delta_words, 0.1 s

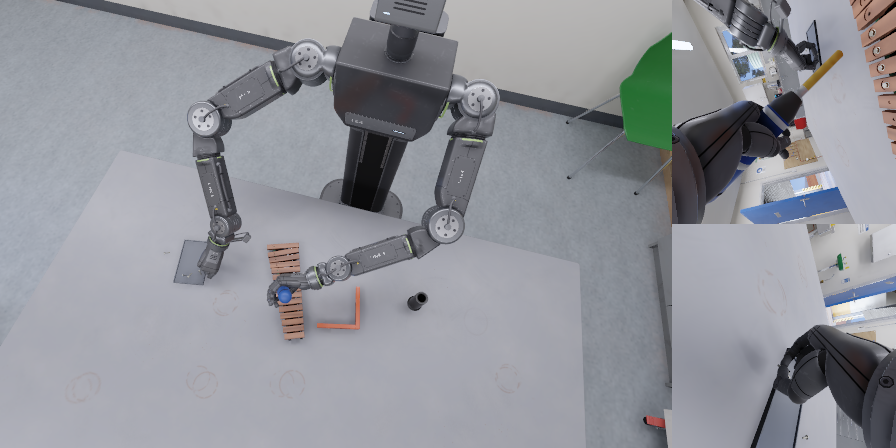R -351 1121 324, -42 91 7, -15 0 -99, 0, tips 15 34 89, 16 45 90, 6 38 55, -8 35 49, -18 34 45. L -116 977 187, -51 45 -74, 86 18 -48, 0, tips 14 -48 101, 18 -59 104, 4 -34 103, -10 -49 102, -23 -47 90. Base. Camera 1137, 5 92 40, 100 -5 0

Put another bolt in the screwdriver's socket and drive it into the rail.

R right 9 up 5 away 14 ccw 10 tipleft 5t500502499i500499500m500500500r500500500l500500500 L up 1 away 1 tipaway 0t500488494i500503500m501505497l500500500 B500500500
